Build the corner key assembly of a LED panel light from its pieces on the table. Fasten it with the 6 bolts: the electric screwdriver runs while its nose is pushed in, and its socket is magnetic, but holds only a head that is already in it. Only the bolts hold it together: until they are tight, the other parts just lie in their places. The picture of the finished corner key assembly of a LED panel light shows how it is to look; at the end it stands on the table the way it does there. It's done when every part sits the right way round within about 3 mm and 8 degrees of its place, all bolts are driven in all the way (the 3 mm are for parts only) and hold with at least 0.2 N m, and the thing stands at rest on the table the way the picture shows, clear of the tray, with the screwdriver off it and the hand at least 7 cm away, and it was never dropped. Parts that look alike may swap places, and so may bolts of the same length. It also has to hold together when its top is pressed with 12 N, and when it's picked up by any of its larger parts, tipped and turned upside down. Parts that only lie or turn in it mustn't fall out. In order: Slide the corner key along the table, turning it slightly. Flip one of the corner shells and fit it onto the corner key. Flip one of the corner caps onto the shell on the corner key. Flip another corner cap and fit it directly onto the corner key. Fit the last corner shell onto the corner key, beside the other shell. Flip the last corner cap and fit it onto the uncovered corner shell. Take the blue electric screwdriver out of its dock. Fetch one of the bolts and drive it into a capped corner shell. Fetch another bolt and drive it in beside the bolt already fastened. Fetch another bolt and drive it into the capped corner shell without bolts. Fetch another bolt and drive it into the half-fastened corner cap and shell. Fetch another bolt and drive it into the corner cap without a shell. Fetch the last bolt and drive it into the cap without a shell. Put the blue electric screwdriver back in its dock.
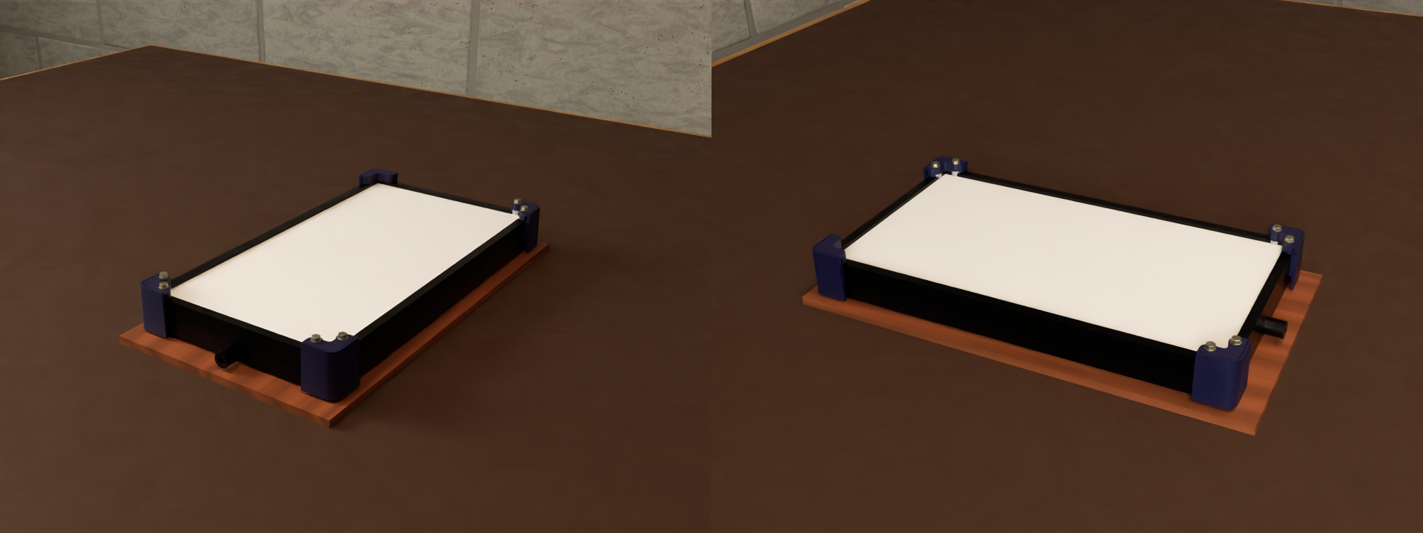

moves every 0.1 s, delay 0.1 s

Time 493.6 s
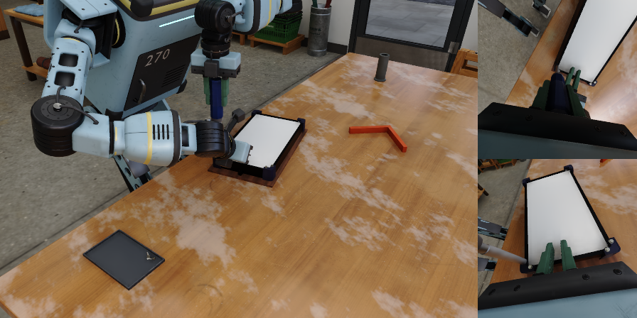C532 R501653489535564569589500455015e409601436 L485616492498600500597502475030e531563553

hold
hold
hold
hold
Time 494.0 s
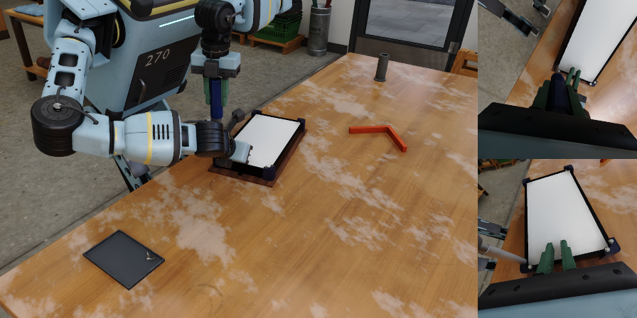C532 R501653489535564569589500455015e409601436 L485616492498600500597502475030e531563553

hold
hold
hold
hold
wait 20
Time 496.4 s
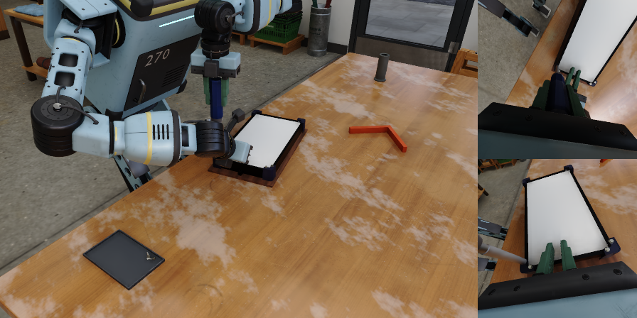C532 R501653489535564569589500455015e409601436 L485616492498600500597502475030e531563553

hold
hold
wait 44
L501501500
L501497500
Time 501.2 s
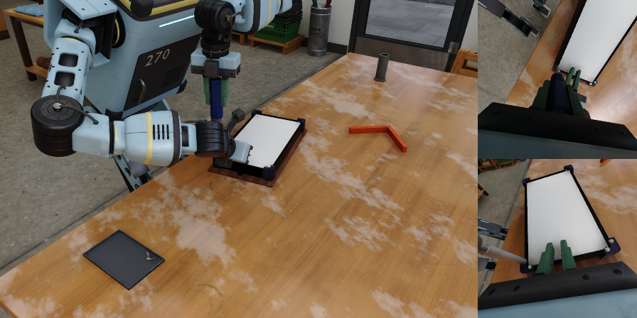C532 R501653489535564569589500455015e409601436 L485616492498600500597502474030e531563553

L501492499
L500487499
L500480500
L500479500
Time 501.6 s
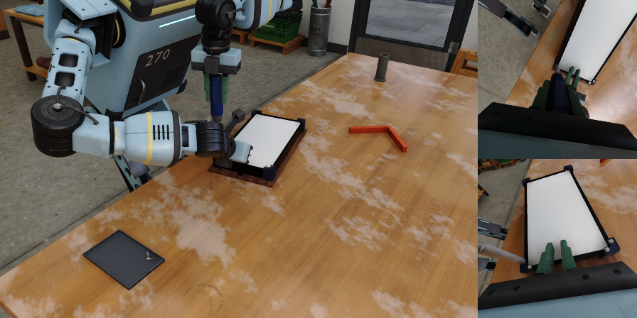C532 R501653489535564569589500455015e409601436 L485612491498600500597502474030e531561554

R499498500 L500482500
R499490500 L500488500
R497482495499502502500 L500493500
R493480487498504505500 Le499495501
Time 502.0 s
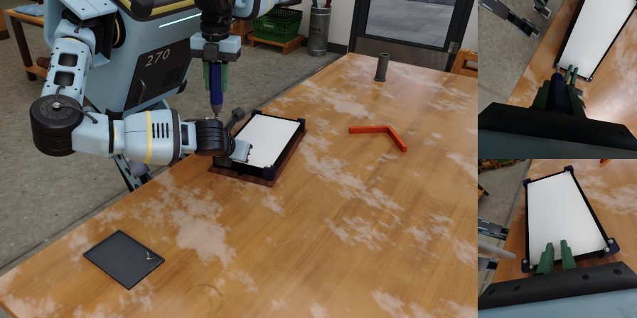C532 R501652489535564568589500455015e408600436 L485606491498600500597502474030e531558554

R489485478497506509500
R485492471496508512503e488482496
R482497466495509513500
R481501464495510513495
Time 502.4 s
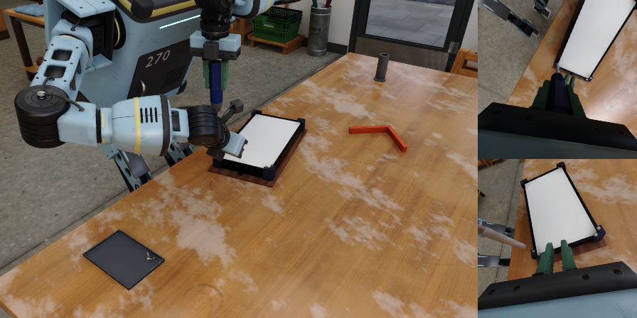C532 R496645480532571562584508447018e404593433 L485605492498600500597502474030e530557554

R480503464495511513500
R481502464494511513500
R480502463494512513500
R480503464494512512500e489488499
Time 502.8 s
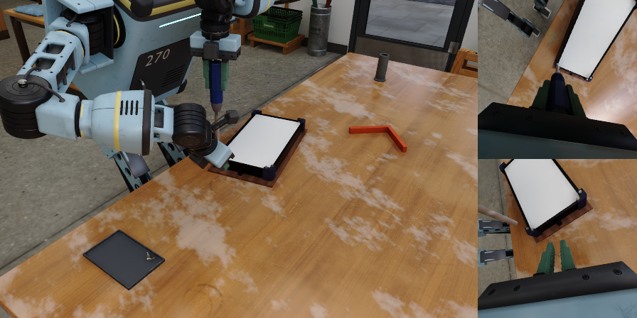C532 R488646464526582551572519433013e397588433 L485605492498600500597502474030e530557554

R480503464493512512500
R481501464493512511500
R481501463493513510500
R481501463492513510500
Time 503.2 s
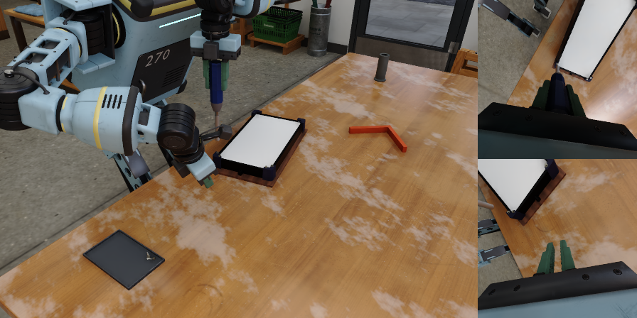C532 R479646448520590539554523419013e392584433 L485605492498600500597502474030e530557554

R481501463492514510500
R481501463492514509500
R480501462492514509500e494493501
R481501463492513508500
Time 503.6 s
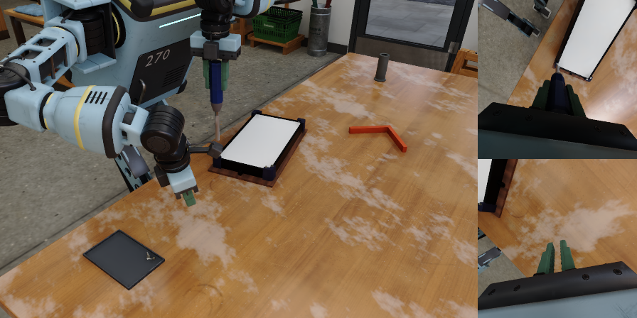C532 R470647431513596525531520407013e389582433 L485605492498600500597502474030e530557554

R481502463491514507500
R480503464491514507500
R482502467491513506500
R485504472493511505500
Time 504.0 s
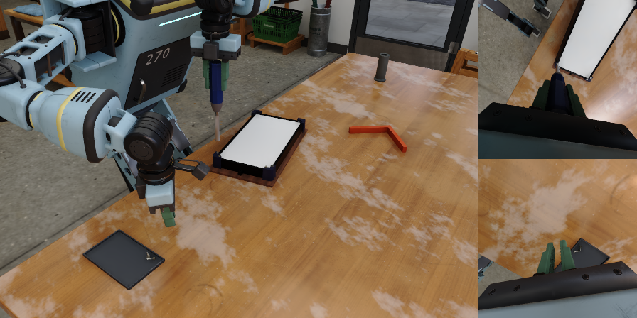C532 R460648413504600509507508401013e386580433 L485605492498600500597502474030e530556554

R489506479494508503500
R492507485496506502500
R495507490497504502500
R497508495
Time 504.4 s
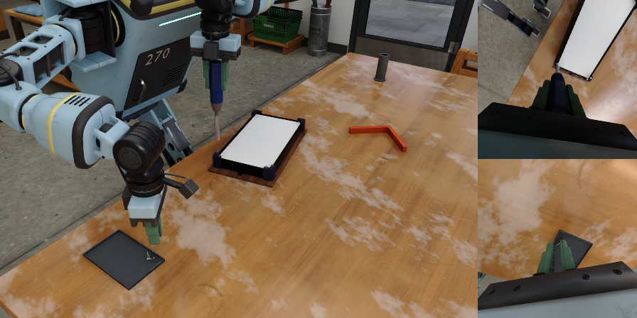C532 R456650405501600502495502400013e386580433 L485605492498600500597502474030e530556554

R499507498
R499505500
R500504501
R500503500
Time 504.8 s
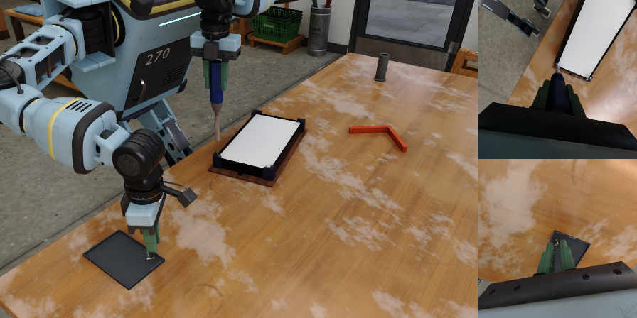C532 R455653404499600500494500400013e386581433 L485605492498600500597502474030e530556554

hold
hold
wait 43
R500501501
R500506501500501500500
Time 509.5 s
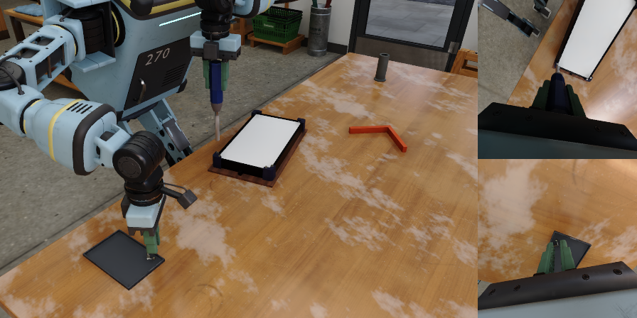C532 R455654404500600500494500400013e386581433 L485605492498600500597502474030e530556554

R500511502
R501514502500501500500
R501514501
R500511500e502500499
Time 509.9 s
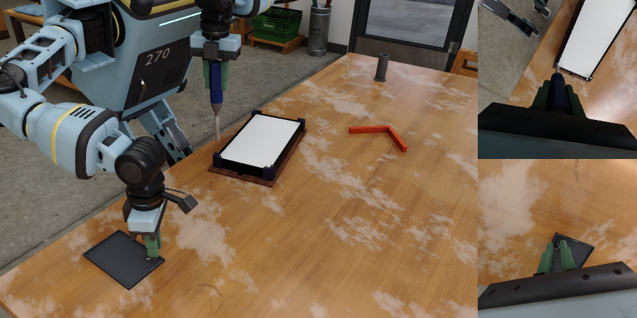C532 R455658404500600500493500400013e387583433 L485605492498600500597502474030e530556554

R500507500
R500504500
R500503500 L499497500
R500504500
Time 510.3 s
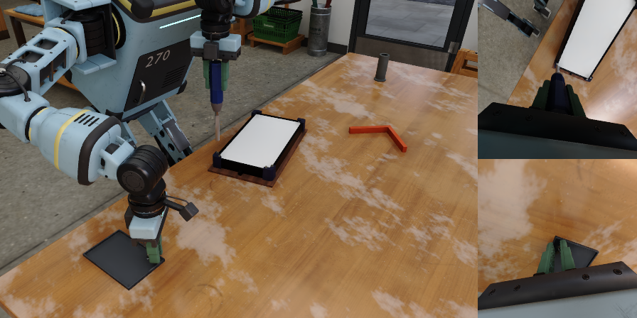C532 R455661404500600500493500400013e388583433 L485605492498600500597502474030e530557554

hold
hold
R500502500500500500497
hold
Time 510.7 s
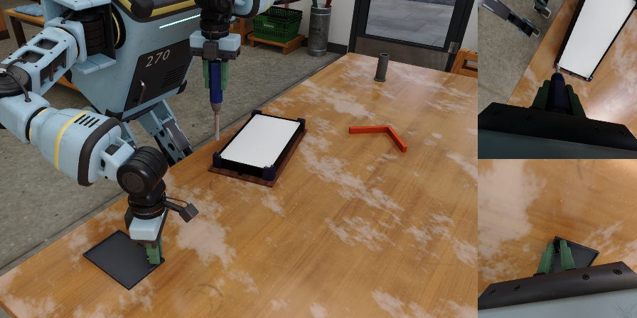C532 R455662404500600500493500400013e388583433 L485605492498600500597502474030e530557554

R500502500500500500497
hold
hold
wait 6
R498501495
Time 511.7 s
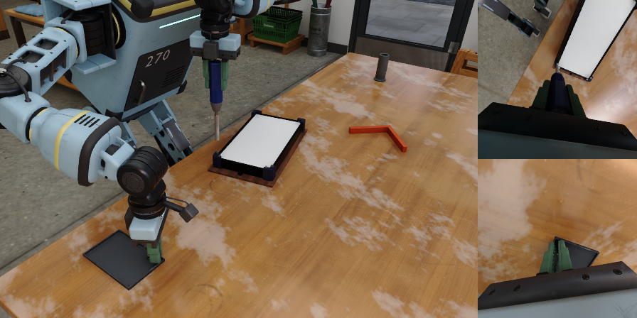C532 R456662404500600500493500400006e388583433 L485605492498600500597502474030e530557554

R496501489
R492500488
R489501490
R491501494
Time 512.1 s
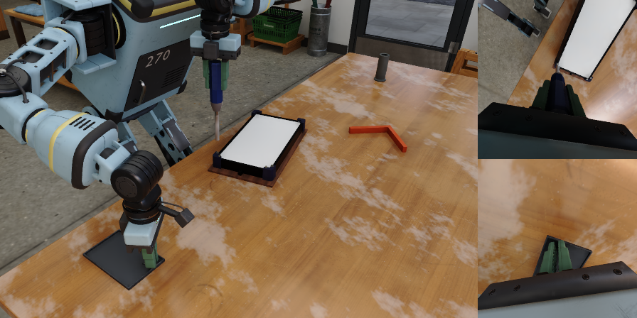C532 R453662400500600500493500400006e388583433 L485605492498600500597502474030e530557554

R493501497500501500509
R496502499
R498502500500500500500
hold
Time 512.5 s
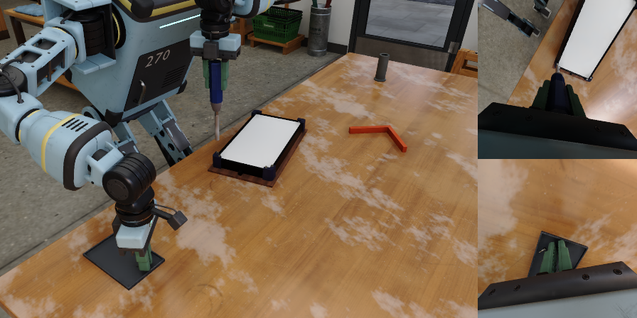C532 R451662399500600500492500400006e386583433 L485605492498600500597502474030e530557554

hold
hold
R500501499
R499496499
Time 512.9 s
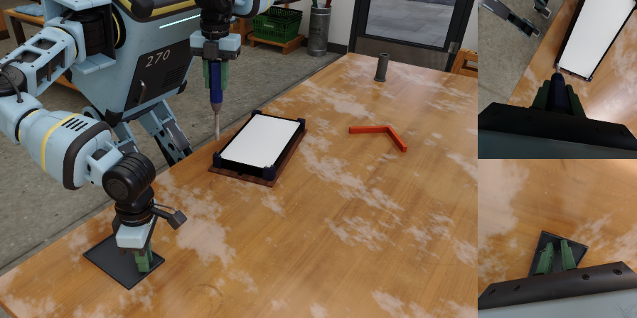C532 R451662399500600500492500400015e386583433 L485605492498600500597502474030e530557554

R498491499
R495486501
R491485502
R490487501
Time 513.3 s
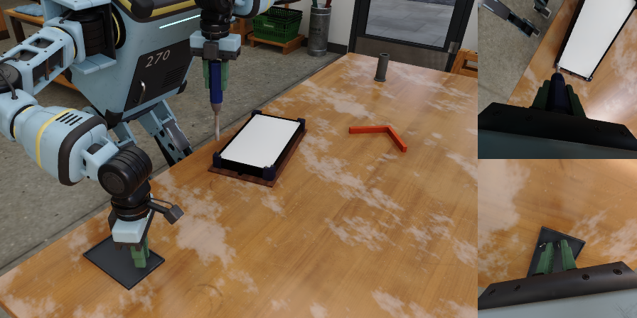C532 R449658399500600500492500400015e384582434 L485605492498600500597502474030e530557554

R492491500
R494494500
R497496501
R498498501
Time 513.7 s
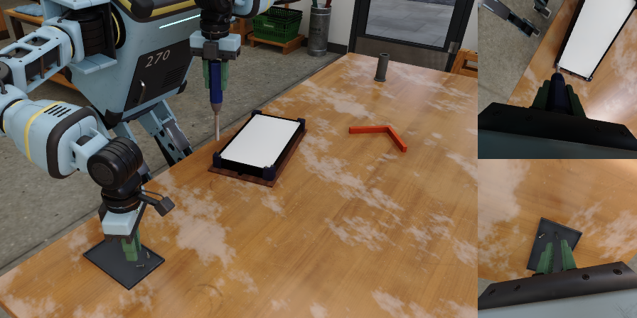C532 R446654400500600500492500400015e379581435 L485605492498600500597502474030e530557554

hold
hold
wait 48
R501504500
R502510499
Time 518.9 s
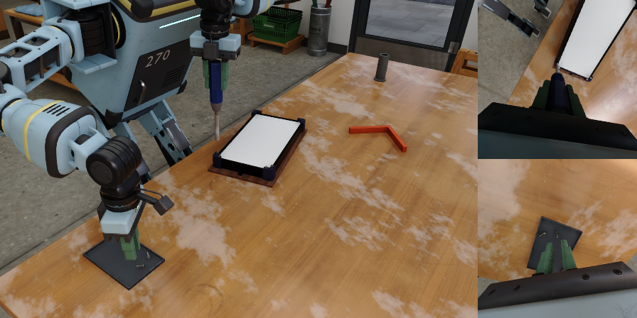C532 R446654400500600500492500400015e379581435 L485605492498600500597502474030e530557554

R502514499
R501515500
R501512500
R501510500
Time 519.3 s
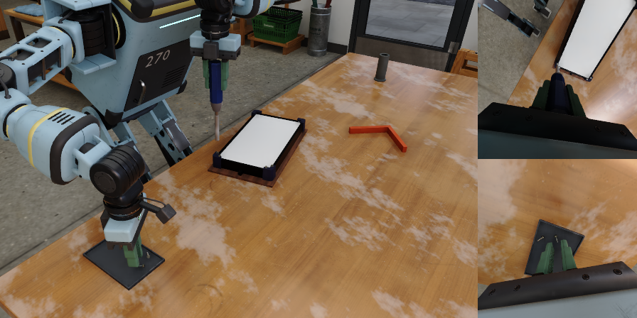C532 R446659400500600500492500400015e381582434 L485605492498600500597502474030e530557554

R500507500
R500505500
R500504500
R500503500
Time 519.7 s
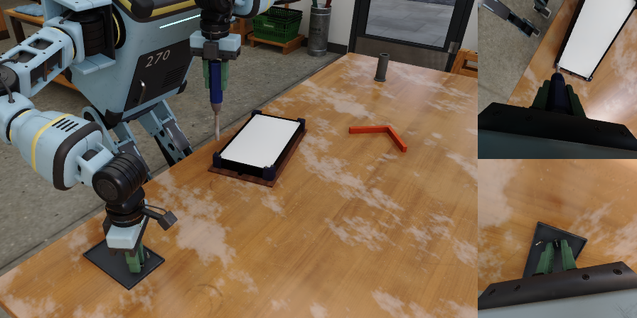C532 R447662399500600500492500400015e382584434 L485605492498600500597502474030e530557554

R500502500500499500485
hold
R499502500500500500500
hold
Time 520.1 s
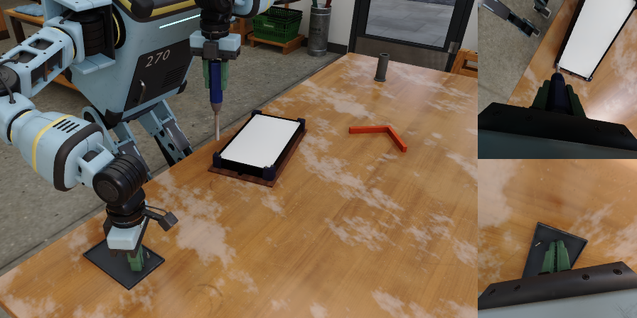C532 R447663399500600500493500400002e382584434 L485605492498600500597502474030e530557554

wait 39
R499501500
R500496500 L500494499
R500488500 L501487500
R504480506501499499500e498491500 L505482506499498500500
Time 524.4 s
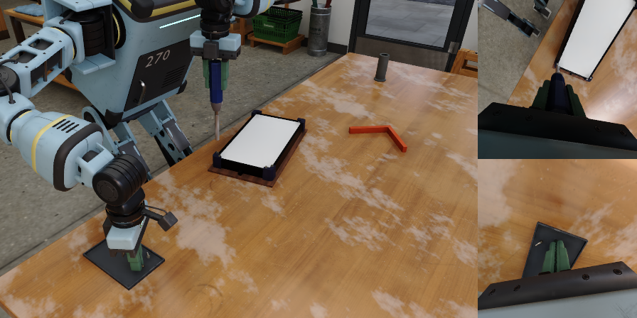C532 R447662399500600500493500400002e382584434 L485604491498600500597502474030e530557554

R509477514503497499500 L512482513498497501500
R517480526505494498500 L521487520497495502500
R523488537507491496500 L527495526497493502500
R528492543508489495500 L532498530496491502500
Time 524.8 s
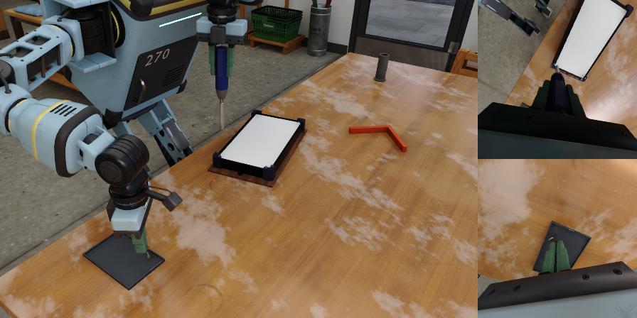C532 R450654406502600504498504400002e381581434 L490598496497600497598502479030e536554560

R528496544509489494500 L533500532495491503500
R529497545509489493500 L534501533495491504500e530507548
R528498546509489493500 L534502532496491503500
R529498546509489493500 L534502532496491503500
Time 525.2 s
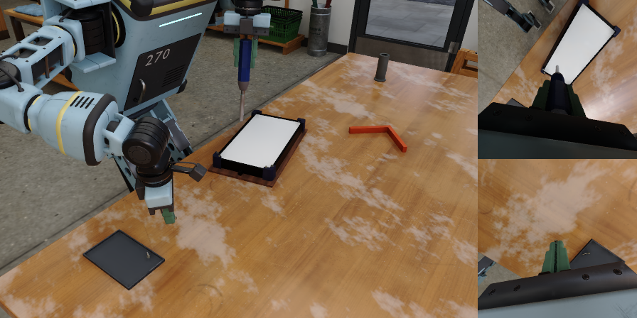C532 R465651427510598519517517403002e386581433 L507598512493599488600506494030e553557585

R529498546508489493500 L534502533496491504500
R530497545508490492500 L534501533496491504500
R530497544508490491500e519504498 L533501534496492504500e510510554
R529499544508490491500 L533502533496492504500
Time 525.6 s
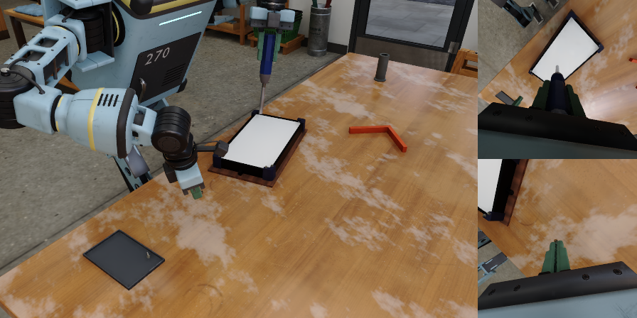C532 R478650447517593533535526410002e394584433 L522599526490598481599512507030e559563608

R529498545507490491500 L534501532496491504500
R529498546507490490500 L529501529496492504500
R529497545507490490500 L523501524497494503500
R529497545507490490500e525509502 L517500518498496502500
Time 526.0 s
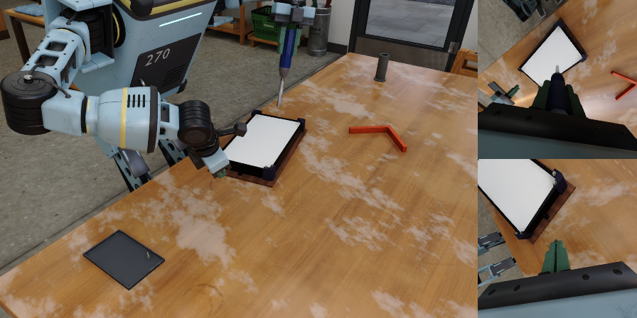C532 R489649465522587544551528418002e402587433 L534600538487596474597518517030e560567625

R529498546507491489500 L513500513499497502500e496501520
R529497545506492489500e526513505 L510499509499497501500
R529496544506492489500 L507498507499498501500e497500511
R527499546506491489500e527519509 L504501506500499501500
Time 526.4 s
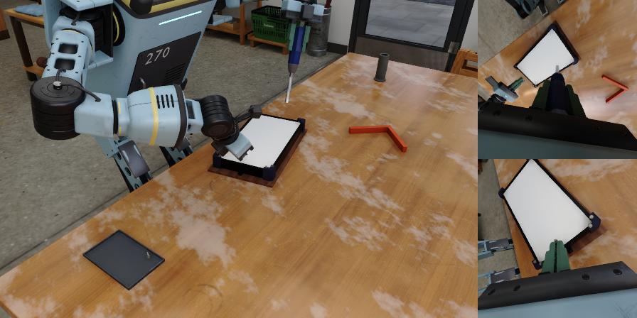C532 R503648484529578556566526429002e414591434 L541600545486594470595521522030e558569634

R530494543506492487500 L504497503499499500500e498497507
R528500545506493488500 L502502503
R531493543506493487500 L502496501
R528499545506493488500
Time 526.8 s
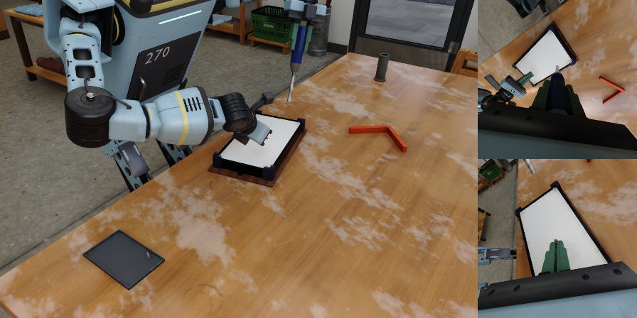C532 R517646507534565567580518442002e429601442 L542600547485594470595522523030e558569637

R529497544505494487500e529521517 L501499500499499500500
R526497541504495488500 Le500500502
R522497536504495490500
R517495527503496491500
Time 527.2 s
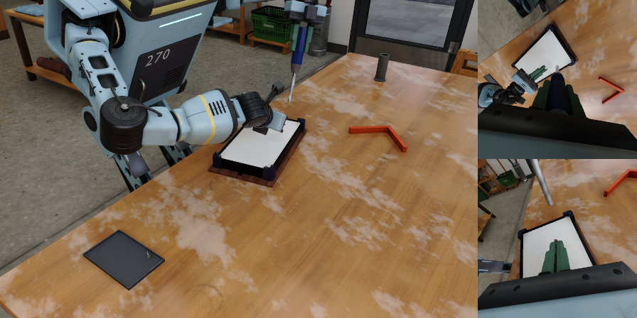C532 R528646524538555575586508450002e439608447 L543601547485594470595522524030e558570637

R512498520502498494500
R509498514502499496500
R506498510501499497500
R504498506
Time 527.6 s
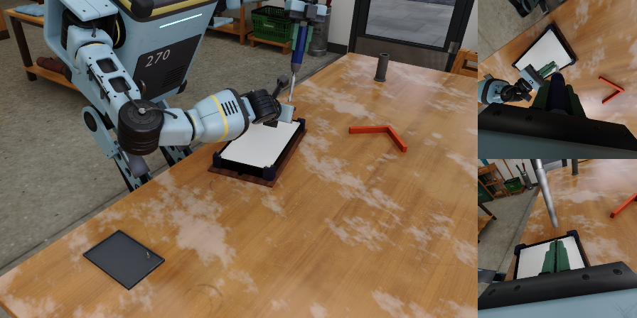C532 R534644533540548578589501454002e445612453 L543600547485594469595522524030e558569637

R502498504
R501499503
R501498503
hold
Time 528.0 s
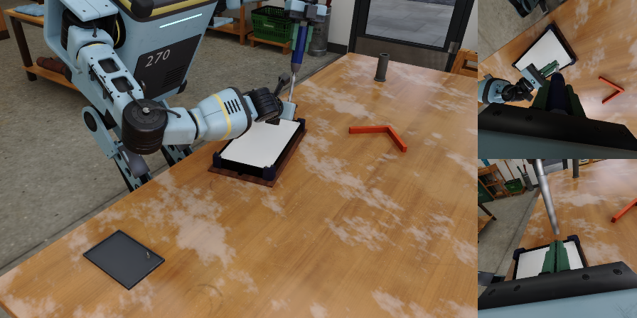C532 R536643535540547578589500455002e446612455 L543600547485594469595522524030e558569637

hold
hold
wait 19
R501498499
R502494497
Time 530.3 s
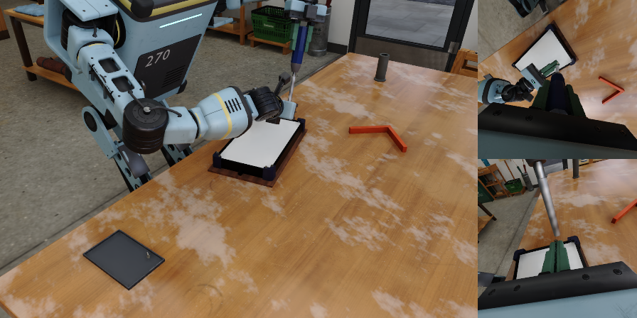C532 R536643536540547578589500455002e447612455 L543600547485594469595522524030e558569637

R503492496
R502494497
R501495500
R501495501
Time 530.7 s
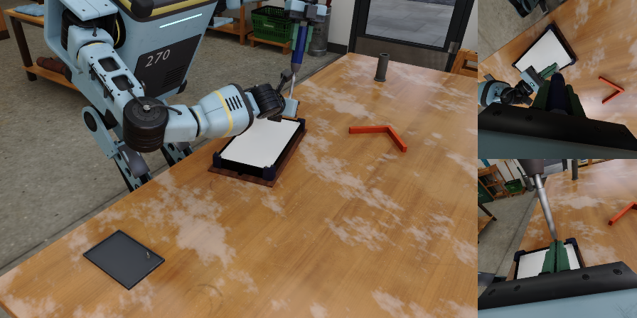C532 R537640534540547578589500455002e447610454 L543600547485594469595522524030e558569637

hold
R500498501
R500498500 L500499500502491504500
L500499500504477508500
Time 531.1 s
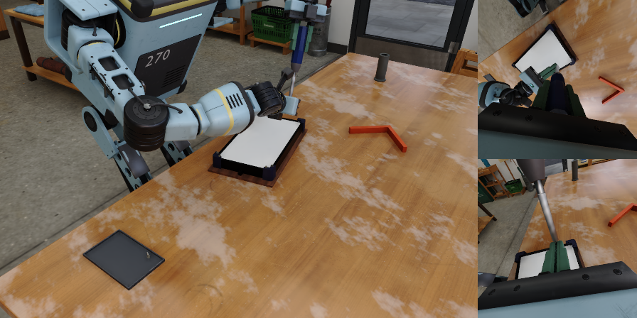C532 R537639535540548578589500455002e448610454 L543600547485594469595522524030e558569637

R499498500 L500500500505470510500
R499499501 L500500501505468510500
R500499501501500499500 L500500501505468510500
R501501500 L500500500505468510500e499494501
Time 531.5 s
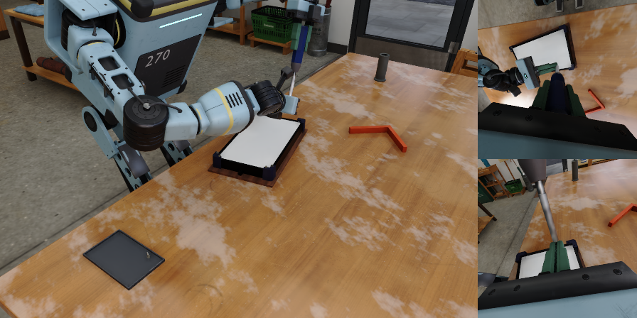C532 R537638535540547579589500455002e448610454 L543600547485594469569532565030e558569638

R501500499500500500500 L500499500505467510500
R501499499 L500499500505468510500
L500500500502489504500
L499499500498517495500
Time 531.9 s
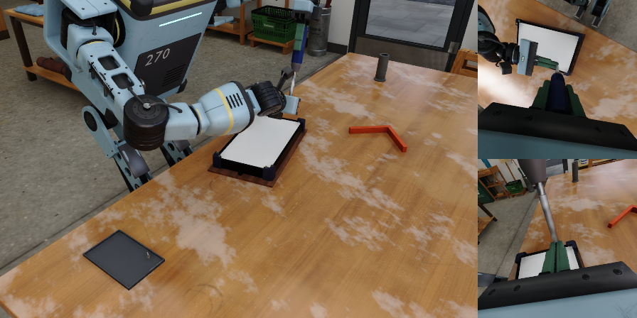C532 R537638535540547579589500455002e448610455 L543600547485594469531534589030e557567638

R499500500 L499499500495534489500
R499500500 L499500501494540488500e500502500
L500500501494542487500
L500499500494541487500
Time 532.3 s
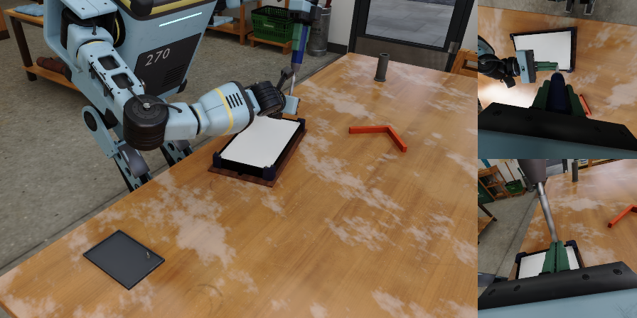C532 R537638535540547579589500455001e447609455 L543600547485594469568532566030e558568638

R500500500 L500500500496527492500
L500499500499508498500
R500499500
hold
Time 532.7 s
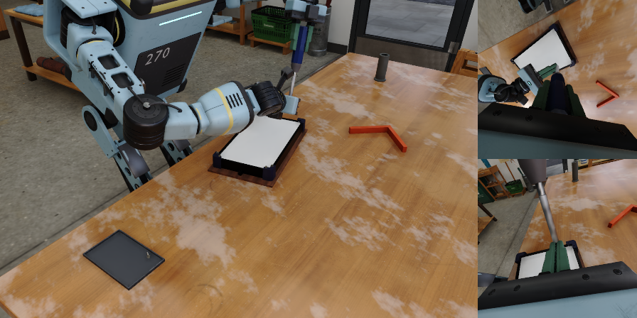C532 R537638535540547579589500455002e447609455 L543600547485594469591525534030e558570637

hold
hold
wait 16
R500500501500500500514
hold
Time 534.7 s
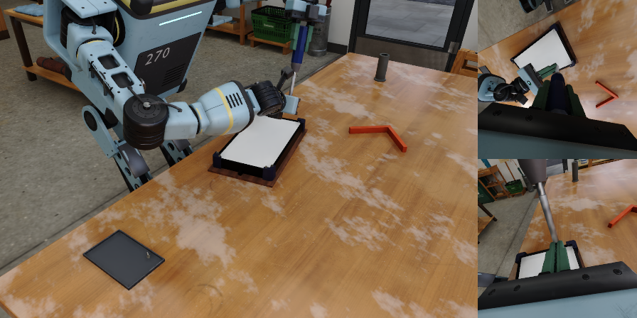C532 R537638535540547579589500455002e447609455 L543600547485594469590526534030e558570637

hold
hold
R499503498
R497508495
